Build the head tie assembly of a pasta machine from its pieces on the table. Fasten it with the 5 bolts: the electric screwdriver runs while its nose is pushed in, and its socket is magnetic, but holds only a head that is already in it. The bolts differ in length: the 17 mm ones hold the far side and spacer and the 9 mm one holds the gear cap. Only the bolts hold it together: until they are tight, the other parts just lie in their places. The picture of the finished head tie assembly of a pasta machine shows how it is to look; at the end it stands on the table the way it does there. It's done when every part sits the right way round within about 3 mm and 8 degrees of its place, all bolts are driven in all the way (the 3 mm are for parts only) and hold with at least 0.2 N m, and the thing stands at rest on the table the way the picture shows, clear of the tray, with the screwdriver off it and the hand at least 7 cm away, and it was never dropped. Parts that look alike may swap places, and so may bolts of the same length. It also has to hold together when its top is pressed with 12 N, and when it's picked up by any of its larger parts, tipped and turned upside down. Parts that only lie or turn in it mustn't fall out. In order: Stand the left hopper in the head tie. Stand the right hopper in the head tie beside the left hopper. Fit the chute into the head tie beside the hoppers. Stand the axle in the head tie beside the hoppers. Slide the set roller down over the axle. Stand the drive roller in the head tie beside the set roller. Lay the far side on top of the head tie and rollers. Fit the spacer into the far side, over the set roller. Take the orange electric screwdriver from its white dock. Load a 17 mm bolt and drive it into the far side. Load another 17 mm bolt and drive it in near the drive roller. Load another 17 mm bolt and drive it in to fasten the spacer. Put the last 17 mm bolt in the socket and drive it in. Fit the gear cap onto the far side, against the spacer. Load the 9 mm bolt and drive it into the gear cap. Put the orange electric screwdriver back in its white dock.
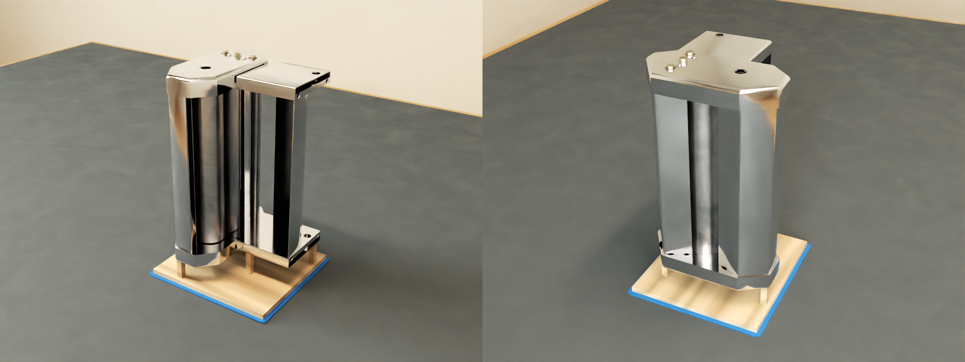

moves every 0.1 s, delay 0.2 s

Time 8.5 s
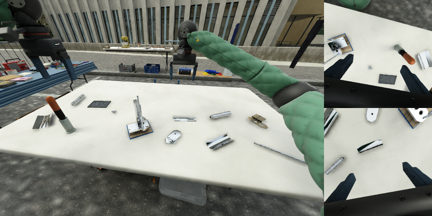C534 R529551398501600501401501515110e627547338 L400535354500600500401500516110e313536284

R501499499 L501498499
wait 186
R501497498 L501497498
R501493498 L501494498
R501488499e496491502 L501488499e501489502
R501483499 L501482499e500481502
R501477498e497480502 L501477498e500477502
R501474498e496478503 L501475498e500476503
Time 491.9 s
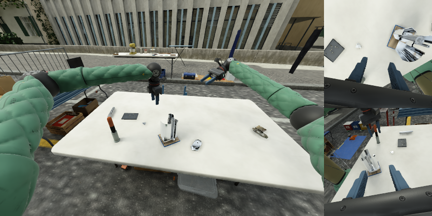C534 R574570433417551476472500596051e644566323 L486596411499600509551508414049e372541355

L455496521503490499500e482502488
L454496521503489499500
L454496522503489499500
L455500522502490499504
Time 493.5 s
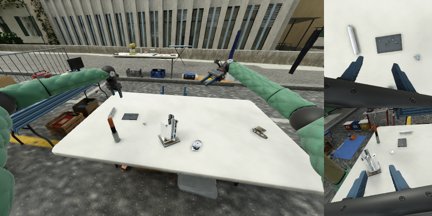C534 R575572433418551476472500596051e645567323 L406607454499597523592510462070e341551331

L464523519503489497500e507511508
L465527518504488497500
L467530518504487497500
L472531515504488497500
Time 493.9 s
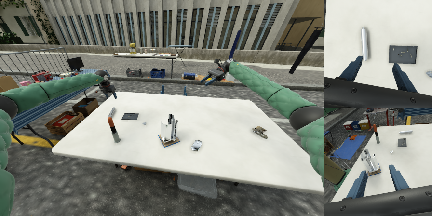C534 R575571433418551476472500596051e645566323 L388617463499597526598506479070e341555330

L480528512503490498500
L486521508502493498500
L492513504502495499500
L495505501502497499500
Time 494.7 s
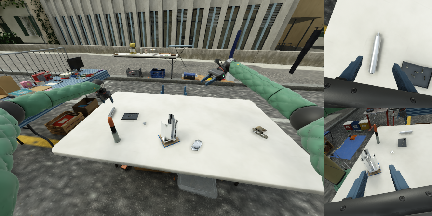C534 R575571433418551476472500596051e645566323 L374634471500595532600501499070e342563331

hold
hold
L501498498
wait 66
L501498499500500500495
L500505500497499500500
L500518501492499500488
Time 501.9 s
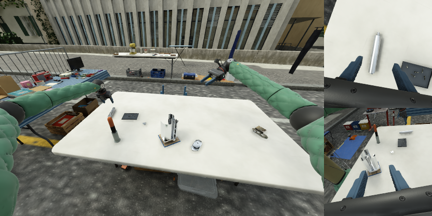C534 R575571433418551476472500596051e645566323 L374634471499595532600501499070e342563331

L500529503488499500500
L499536504486498500500
L498536502486498500500
L498532499488499500500
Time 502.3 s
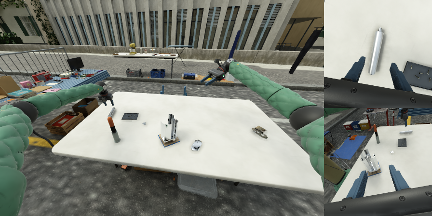C534 R575571433418551476472500596051e645566323 L374644473499598518600500501058e349566337

L498526499491499501500
L497522499495499501503
L498518499
L499515498499500500500
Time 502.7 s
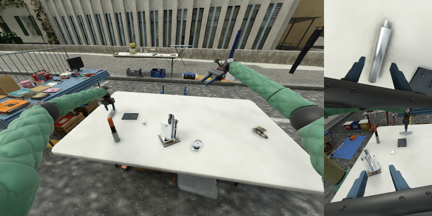C534 R575571433418551476472500596051e645566323 L373659473499600501600501503058e362573347

L500510498500500500495
L501507498
L500505498
L501503498
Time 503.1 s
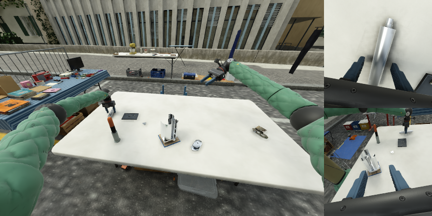C534 R575571433418551476472500596051e645566323 L372666473499600500600501503060e366577349

L501501498
hold
hold
hold
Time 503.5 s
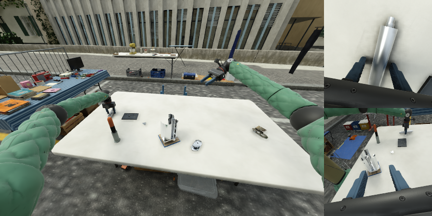C534 R575571433418551476472500596051e645566323 L372668473499600500600501503056e367579349

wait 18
L501497498500500500460
L501497498500500500460
L501497498500500501460
L501497498500500501467
L501498498500500500500
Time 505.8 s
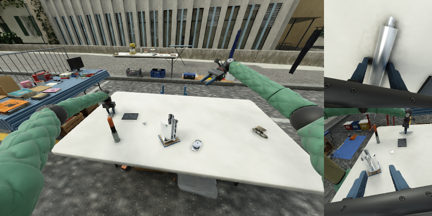C534 R575571433418551476472500596051e645566323 L372668473499600500600501503033e367579349

hold
hold
hold
hold
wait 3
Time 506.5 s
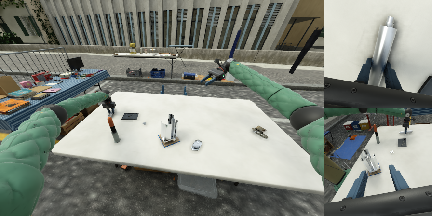C534 R575571433418551476472500596051e645566323 L372668473499600500600501503029e367578349

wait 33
R500498498500500500503 L501497498
R494496496504499499500 L501488499
R484494494509496497496 L501474500
R474490490515493494500 L501464499
R465486485520490491492 L502463496500501499500
R460484483522488490500 L507464494499504498500
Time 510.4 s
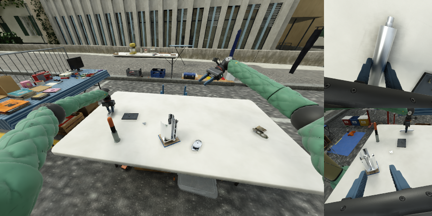C534 R569570431420556477468493594047e645565322 L372662473499600500600501503029e366576349

R456485482522487490500 L514467493498507496500e511490509
R454487483521486489500 L522471491497510494500
R456488486520485489495 L526476487496512493500
R457488487519484489500 L533478483496516491500
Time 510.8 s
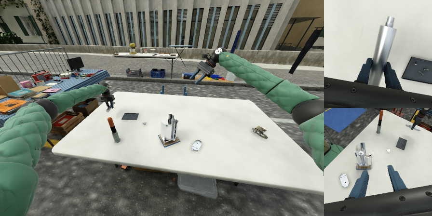C534 R551565425434574485448470580045e644560324 L376649471503600498600497495029e362570347

R457484486518483488500 L540477479496519488500
R457482484518482487500 L545475476496521486500
R458481482517482487496 L546473475496521485500
R459482482515482487500e465473517 L545473475497521484500
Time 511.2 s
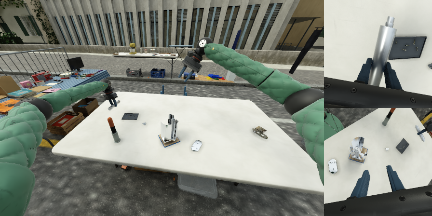C534 R531559420452588494424463554040e636551330 L391640463517598489594481471029e358567345

R458483483514481486500 L545474475498521483500e508506506
R460484485512481486500 L544475477499521483500
R462483486511483486500 L547473478501520482500
R473489488508487489500 L549478477501519482500
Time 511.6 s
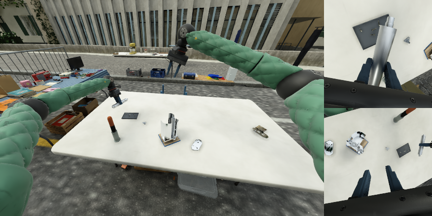C534 R512551413473596504406472521036e625537336 L411628453534591478573460445029e356567343

R481490491505491493500 L549476477502519481500
R492494495502495497500 L549477477503519480500
R498498498501498499500 L549478478504518480500e513513509
L548478480504516480500
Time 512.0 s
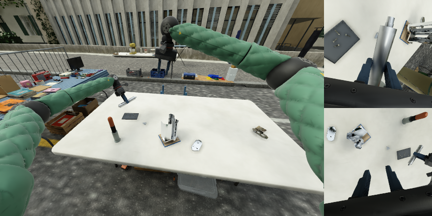C534 R501547410486599510401486502036e613527340 L431618443550581468540446426029e356569343

L549476480505516479500
L546476480506514478500
L546475479507513478500
L546474478507513478500
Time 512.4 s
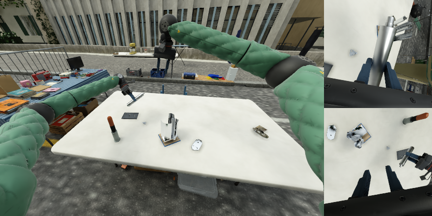C534 R500545410486599510401486501036e612526340 L452608434563566459503445417029e358573344

R501498498 L546473476508512477500e517518508
L546472476508511476500
L545470477509510476500
L544473478509508477500
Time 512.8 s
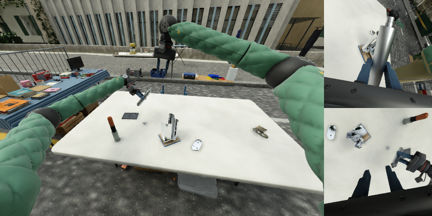C534 R500546410486599510401486501036e612527340 L471598424574548452470460413029e361581345

L544472477509507477500
L537476480508506480500e520521507
L528480485507504484500
L520485489505502488500
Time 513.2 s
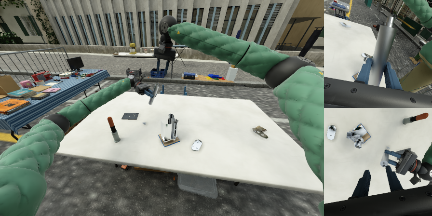C534 R500546410486599510401486501036e611527340 L490587415580528448449486415029e367590346

L514490491503501492500
L508494493502501495500
hold
hold
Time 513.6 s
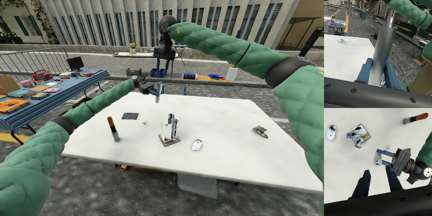C534 R500546410486599510401486501036e611526340 L497581411582519447445501416029e370595347

hold
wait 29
R501502498
R500512498
R499521498501500501500
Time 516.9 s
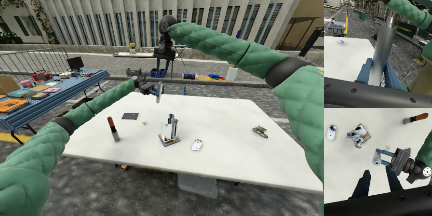C534 R500546410486599510401486501036e611526340 L498582410582518446445501416029e371596347

R499521499
R500517500
R499511500
R499507499500499500500
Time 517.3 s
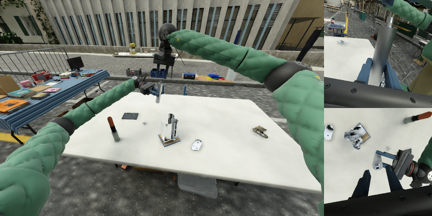C534 R499554410485598511401485501036e612531341 L498582410582518446445501416029e371596347

R500504498
R501502498
R501500499
R501499499
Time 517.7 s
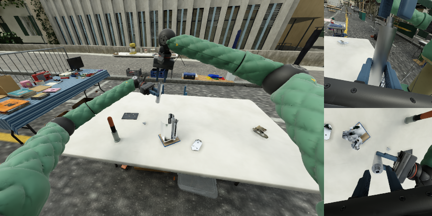C534 R499558410485598511401485500036e612533341 L498582410582518446445501416029e371596347

hold
hold
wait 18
R501500498501500500500
R501501499
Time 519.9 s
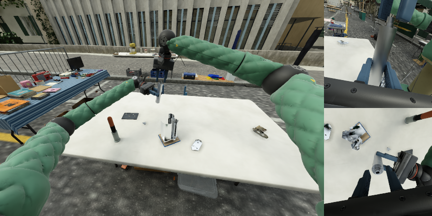C534 R499559410485598511401485500036e612533341 L498582410582518446445501416029e371596347

hold
R501499499
hold
hold
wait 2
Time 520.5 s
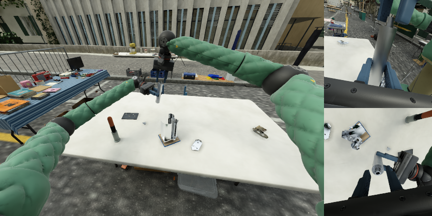C534 R499560410485598511401485500036e613534341 L498582410582518446445501416029e371596347

hold
R501498498500501500464
hold
hold
R501499499
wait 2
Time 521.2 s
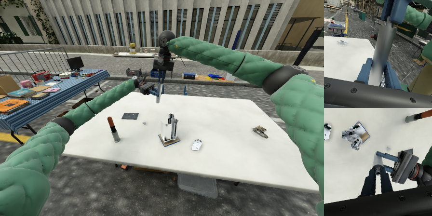C534 R499560410486598511401485501012e613534341 L498582410582518446445501416029e371596347

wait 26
L501497498500500500522
hold
hold
L501499499
hold
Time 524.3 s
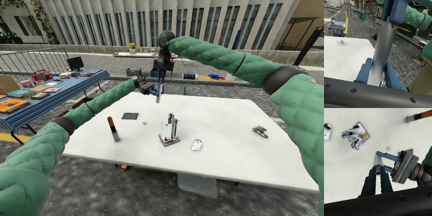C534 R499560410486598511401485501012e613534341 L498581410582518446445501416042e371596347

hold
hold
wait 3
L496497501
L486496507
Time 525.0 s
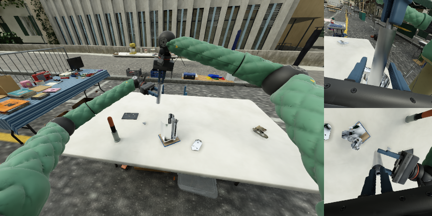C534 R499560410486598511401486501012e613534341 L498581410582518446445501416051e371596347

L477494512
L474493513
L475492513
L478493513e504493505
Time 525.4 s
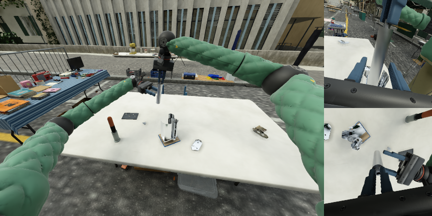C534 R499560410486598511401486501012e612534341 L492580414583518446445501416051e369595346

R507498495499501499500 L486495510
R519501489497505497500 L494497504
R531504484495509495500
R539508481493511493500
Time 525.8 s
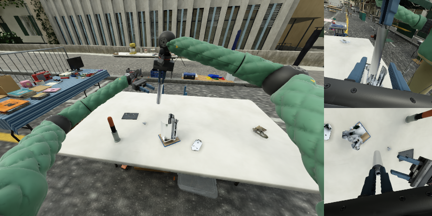C534 R500560410487599511401486501012e614534341 L482578420583518446445501416051e368592346

R536512481493511493500
R525515485495508494500 L501498499
R514517490497504496500
R505515494
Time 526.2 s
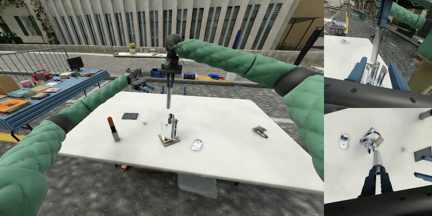C534 R514565403497600503402496517012e622534337 L482578420582518446445501416051e367592346

R501511497
R500507498
R501505498
R501503498
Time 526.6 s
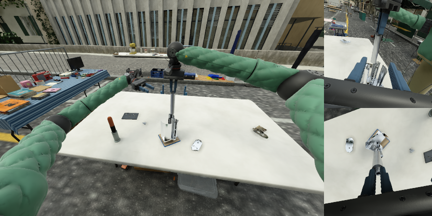C534 R517572400500600500402500521012e625537336 L482578420582518446445501416051e368592346

R501502499
hold
hold
hold
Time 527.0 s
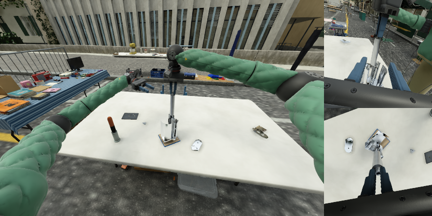C534 R517575400500600501402500521012e625538336 L482578420582518446445501416051e368592346

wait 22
R500499499
R499500500
R498502501
R498502502
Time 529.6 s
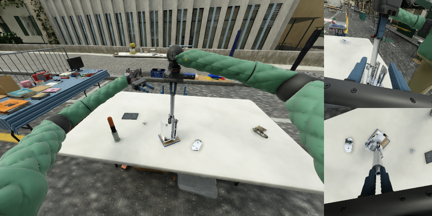C534 R517575400500600501402500521012e625538336 L482578420582518446445501416051e368592346

R499502501
R500502499
R501503498
R501503499
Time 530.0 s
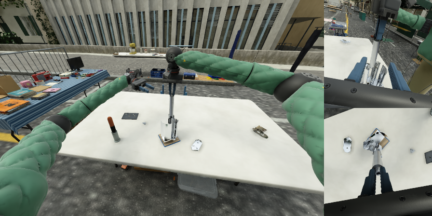C534 R516577401500600500402500521012e624539337 L482578420582518446445501416051e368592346

R501503500
R501503499
R501503499
R501503499
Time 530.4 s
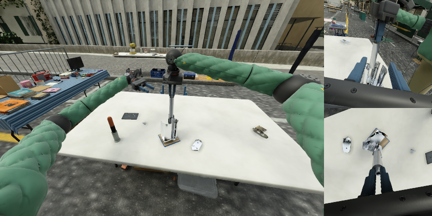C534 R516579401500600500402500521012e624541337 L482578420582518446445501416051e368592346

R501503499
R501503499
R501502499
hold
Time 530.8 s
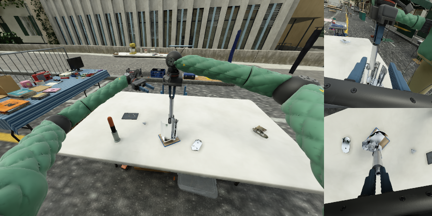C534 R516582402500600501402500521012e624542337 L482578420582518446445501416051e368592346

hold
hold
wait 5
R501506499
R500517499e496510503
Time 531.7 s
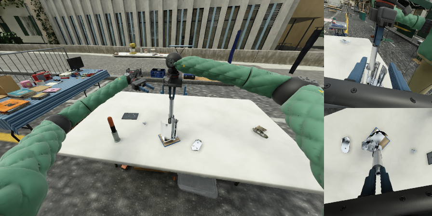C534 R516583402500600501402500521012e624543337 L482578420582518446445501416051e368592346

R500526499
R501528499
R501528499
R500529498
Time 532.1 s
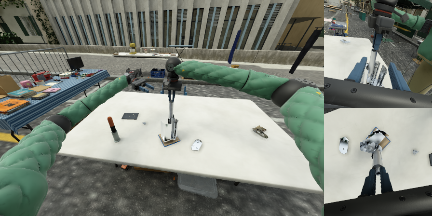C534 R516590402500600500402500521012e624545337 L482578420582518446445501416051e368592346

R501528498
R500528497
R501526498
R501522499
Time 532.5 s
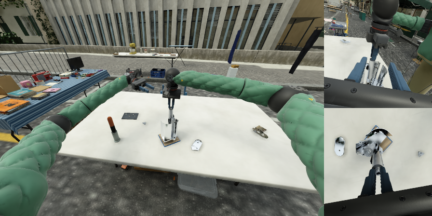C534 R516604402501600500402501521012e625552337 L482578420582518446445501416051e368592346

R502514500
R501504500
hold
hold
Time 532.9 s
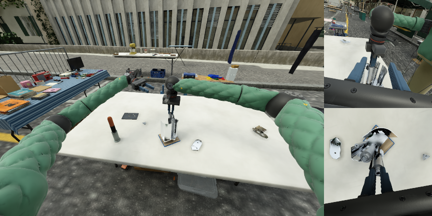C534 R516614401500600500402500521012e625558337 L482578420582518446445501416051e368592347

hold
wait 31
R501498500
R502499499498500501500
R503501497495500501500
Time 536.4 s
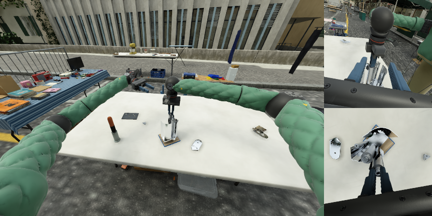C534 R516614401501600500402501521012e625558337 L482578420582518446445501416051e368592347

R503501496494500501500
hold
R501498498
R500499498
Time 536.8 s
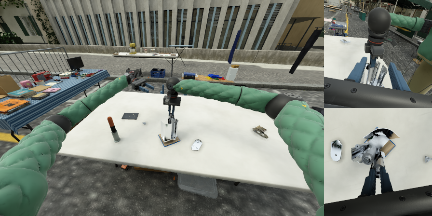C534 R517616400499600494402500521012e625560337 L482578420582518446445501416051e368592346

R500501498
R501501499
R502502499
R501499499
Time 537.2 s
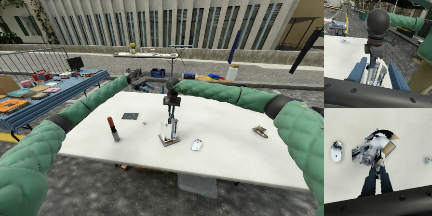C534 R517616400499600494402501521012e625560337 L482578420582518446445501416051e368592346

R501499499
hold
hold
hold
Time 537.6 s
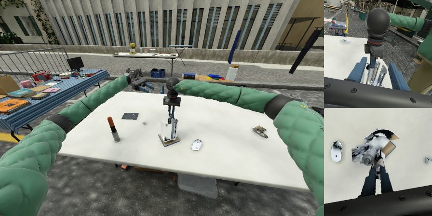C534 R517616400499600493402501521012e625560337 L482578420582518446445501416051e368592346

hold
L501498498
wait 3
R501499499
R500499499
hold
R499499499
R499500499
